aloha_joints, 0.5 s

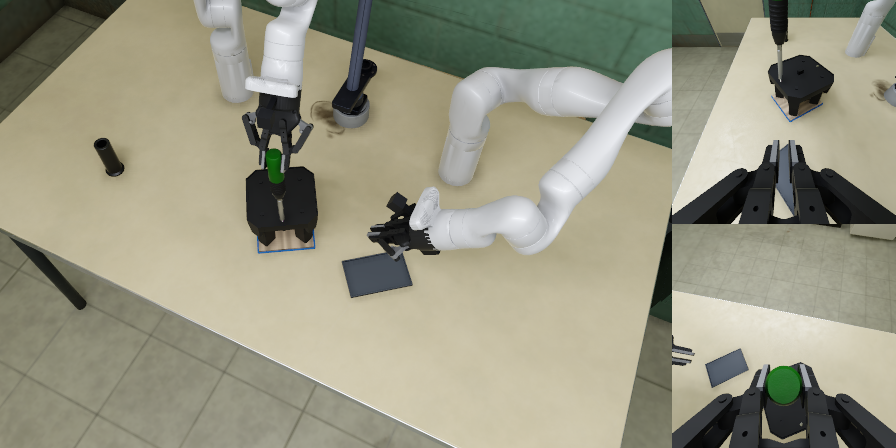R joints 29 17 -35 91 41 58 114, 450 38 1109, 52 11 -84, 21 -98 0, 31. L joints -65 51 -70 106 -3 55 95, 445 264 985, 0 -76 -64, -100 0 0, 10. Camera 1017 433 1987, -47 -22 -85, -43 90 1
[-1.132, 0.897, -1.227, 1.849, -0.052, 0.960, 1.659, 0.12, 0.505, 0.301, -0.618, 1.584, 0.710, 1.021, 1.991, 0.36]

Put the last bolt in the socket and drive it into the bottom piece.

[-1.133, 0.897, -1.227, 1.849, -0.052, 0.960, 1.659, 0.12, 0.505, 0.299, -0.619, 1.586, 0.707, 1.021, 1.991, 0.00]
